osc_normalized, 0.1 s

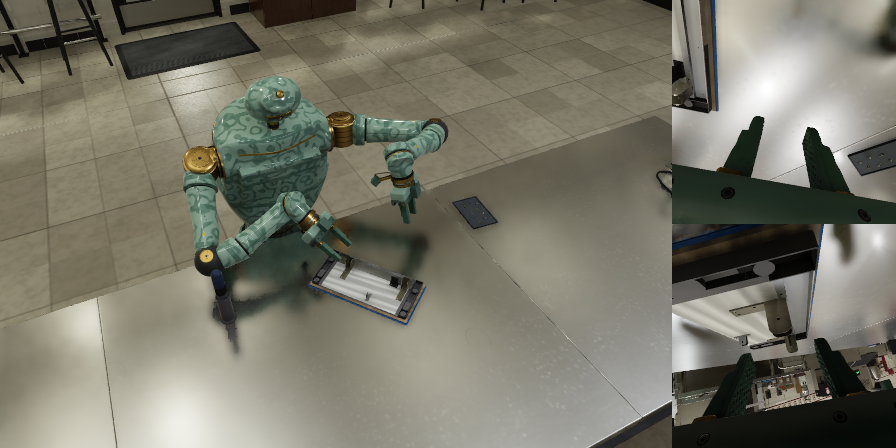R 497 76 86, 64 51 -57, -62 78 0, 60. L 509 303 152, 19 15 -97, -61 79 1, 40. Base. Camera 1470 -355 1192, -67 29 -68, 41 91 -2

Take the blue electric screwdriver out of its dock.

[0.001, 0.005, 0.005, 0.000, 0.000, 0.000, -0.09, 0.000, 0.000, 0.000, 0.000, 0.000, 0.000, 0.27, 0.000, 0.000, 0.000]
